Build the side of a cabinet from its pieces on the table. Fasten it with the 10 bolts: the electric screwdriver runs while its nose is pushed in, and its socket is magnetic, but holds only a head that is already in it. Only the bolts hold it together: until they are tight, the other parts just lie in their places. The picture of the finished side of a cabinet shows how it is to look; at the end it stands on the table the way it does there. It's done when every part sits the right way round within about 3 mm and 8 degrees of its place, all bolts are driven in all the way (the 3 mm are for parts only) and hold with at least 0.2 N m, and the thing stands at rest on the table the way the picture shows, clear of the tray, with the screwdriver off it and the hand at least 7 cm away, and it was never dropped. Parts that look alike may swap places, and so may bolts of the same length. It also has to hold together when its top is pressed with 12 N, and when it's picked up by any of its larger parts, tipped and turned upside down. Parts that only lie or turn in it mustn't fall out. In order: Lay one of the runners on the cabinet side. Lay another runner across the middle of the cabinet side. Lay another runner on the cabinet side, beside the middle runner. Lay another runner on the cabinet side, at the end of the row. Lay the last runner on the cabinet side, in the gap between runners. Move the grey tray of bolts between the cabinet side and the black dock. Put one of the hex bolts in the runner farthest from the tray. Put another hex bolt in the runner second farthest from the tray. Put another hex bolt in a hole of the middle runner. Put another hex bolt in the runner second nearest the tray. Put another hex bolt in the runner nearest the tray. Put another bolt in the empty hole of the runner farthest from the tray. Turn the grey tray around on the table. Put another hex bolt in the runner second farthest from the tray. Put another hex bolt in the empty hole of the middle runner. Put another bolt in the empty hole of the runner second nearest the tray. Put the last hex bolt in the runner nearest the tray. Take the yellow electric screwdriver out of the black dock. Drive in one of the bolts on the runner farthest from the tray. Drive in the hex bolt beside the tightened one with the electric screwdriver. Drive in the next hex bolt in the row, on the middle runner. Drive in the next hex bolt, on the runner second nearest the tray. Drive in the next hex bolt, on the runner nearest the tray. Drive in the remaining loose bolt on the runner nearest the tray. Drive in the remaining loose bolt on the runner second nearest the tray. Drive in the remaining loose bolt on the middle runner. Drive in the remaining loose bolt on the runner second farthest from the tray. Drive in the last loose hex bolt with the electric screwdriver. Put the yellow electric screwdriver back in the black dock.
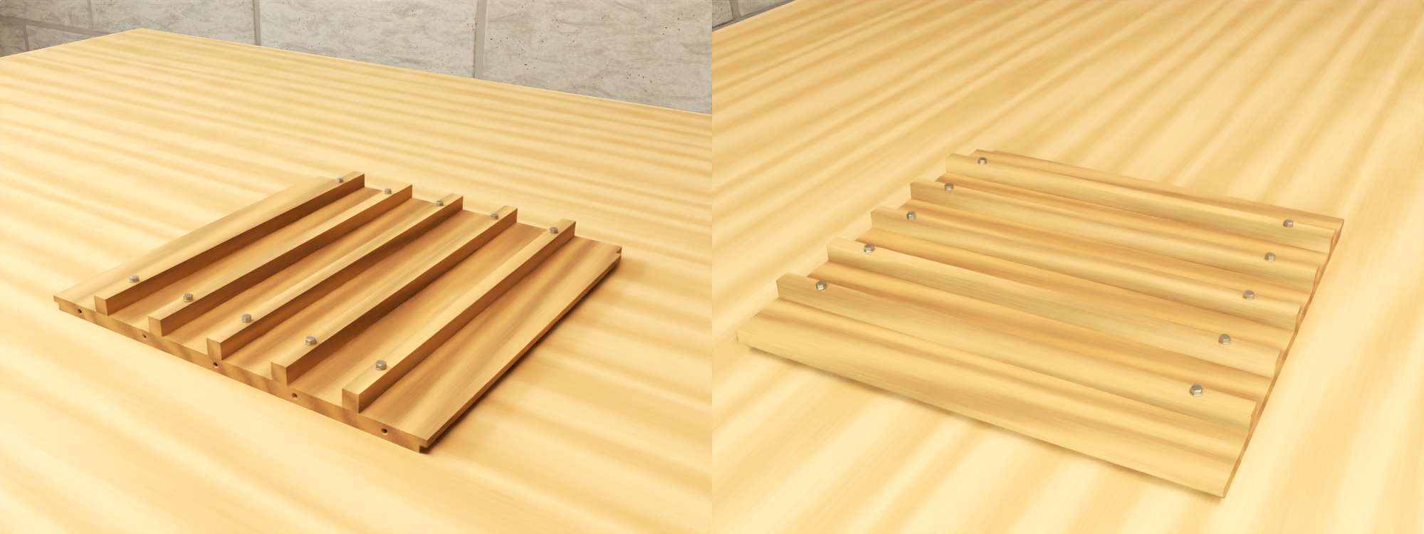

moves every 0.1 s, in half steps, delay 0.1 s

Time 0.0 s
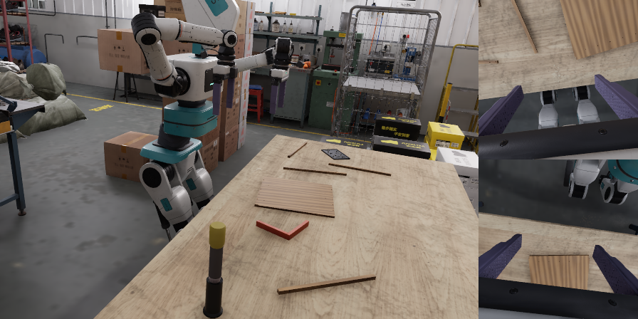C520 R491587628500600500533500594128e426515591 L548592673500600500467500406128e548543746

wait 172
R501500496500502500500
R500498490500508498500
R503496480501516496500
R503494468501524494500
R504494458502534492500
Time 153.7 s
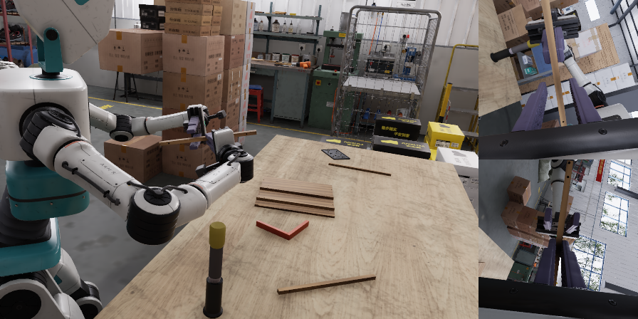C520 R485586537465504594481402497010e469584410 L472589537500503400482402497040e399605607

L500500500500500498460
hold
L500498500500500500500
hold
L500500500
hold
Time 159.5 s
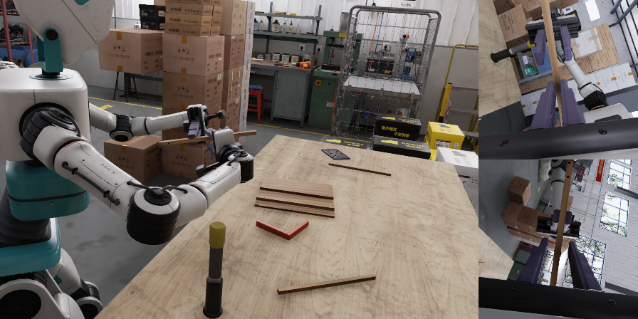C520 R485586537465504594481402497036e469584410 L472589537500503400481402497010e399605607

R501500494
R507498477e495484487 L500500502
R516496458 L500500508
R519498443500498498500 L499502522
R519504437499494496540 L495504538502498500500
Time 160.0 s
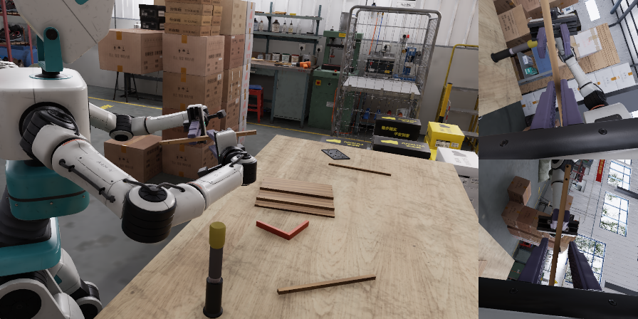C520 R487586531465504594481402497036e467582407 L472589538500503400481402497010e399604607

R516508438494490488540 L492506552508496502500
R510512447491486484540 L487512558515496506500
R503518460490482479540 L480520559523494507500
R499524469489478475540 L475526556529492509500
R498526473490478473533 L471530555530490511500e454472547
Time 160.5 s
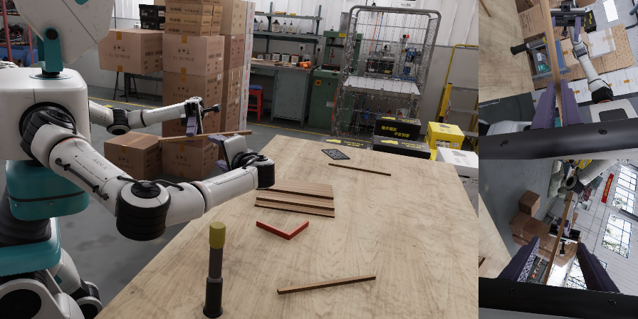C520 R490589516456515588467406499078e466579403 L468593553505517402486403482010e394601614

R500524473490478473500 L467532554532488512500
R500524473488476473500 L465530554532488512500
R500524473488476473500e518482521 L465532555534490512500
R502526472488478473500 L467534556534490512500
R503526470488478473500 L469532556534490512500
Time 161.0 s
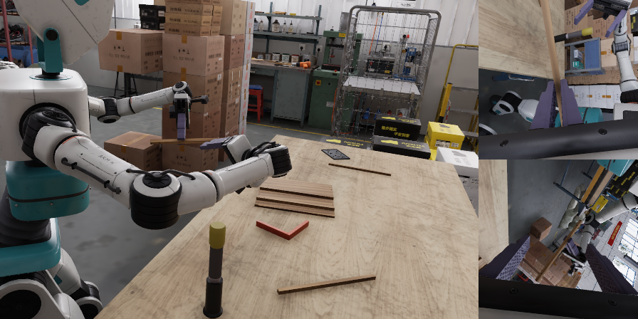C520 R490596509444537575444417499100e470576409 L459601568512547413500412452010e381594626

R501526469488478473500 L467530556532490512500
R503526470488478473500 L465528555533490510500
R503524470488476473500 L464528557535490510500
R503524470488476473500 L464528559534488512500e465468517
R505526470488478473500 L464526559534488512500
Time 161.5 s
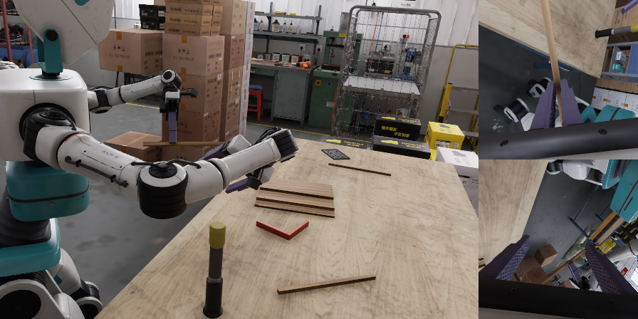C520 R491603500443559557425434492100e473573412 L449609584514574434515432428010e371586632

R505526470488478473500 L462526559534490512500
R505526470487478475500 L462526559532490512500
R505526470487478475500 L464526559532488512500
R505524468488476473500 L464526559534488512500
R508524467488476473500 L463524561534490512500
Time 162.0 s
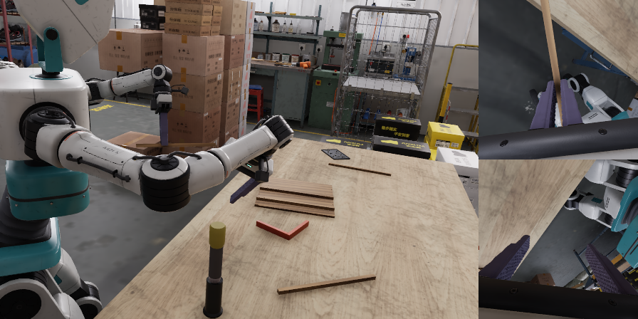C520 R492610492450578538413454481100e474570413 L439617600511592462530460413010e362580635

R509522469488478473500 L463524563534490512500
R509522471488478473500 L462524559532488512500
R511522472490478473500 L465520555531490509500
R511522470490478473500 L468518548527492508500
R510522467488478473500 L477514536521492507500
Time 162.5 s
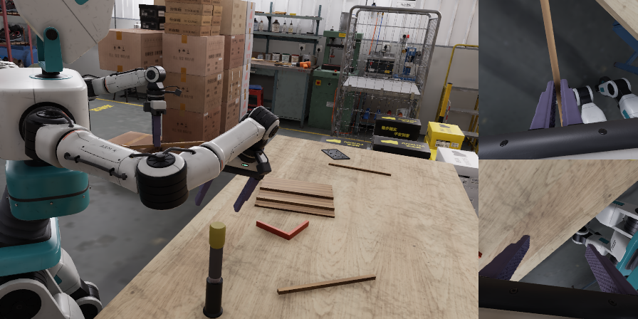C520 R495617483467592520410475465100e473568411 L429623616503600492542491410010e357577636

R509522469488476473500 L485510521513496505500
R509522471487476475500 L491504510505498503500
R508520473489478475500
R508518475489480475500
R507516477490484479500
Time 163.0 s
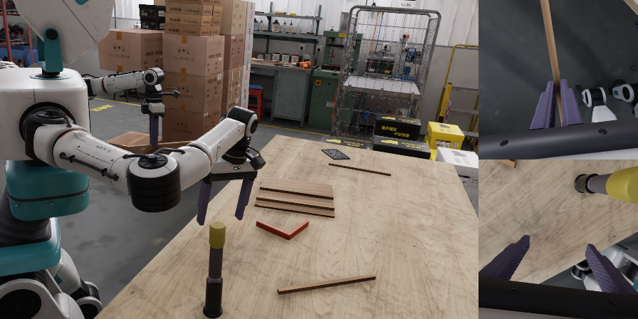C520 R498622475489599505415493448100e470567407 L426624621500600500545500411010e355577636

R506512483493488484500
R505508489496490489500
hold
R500500498
hold
